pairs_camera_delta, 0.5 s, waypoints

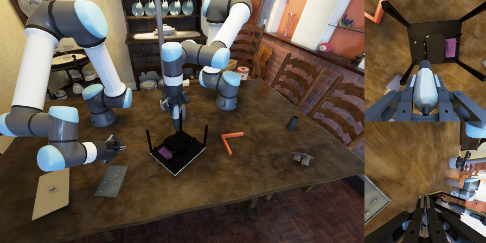R -281 117 738, 39 3 92, 29 -95 -9, 2. L -33 -53 782, 2 75 66, -74 45 -49, 33. Camera 1446, 0 -76 -66

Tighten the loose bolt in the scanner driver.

R: position x=+6 y=-19 z=+8 rotation rx=+14.4 ry=+4.8 rz=+15.0 grip=-2 | L: position x=+0 y=+2 z=+2 rotation rx=+0.0 ry=+0.1 rz=+0.2 grip=-10
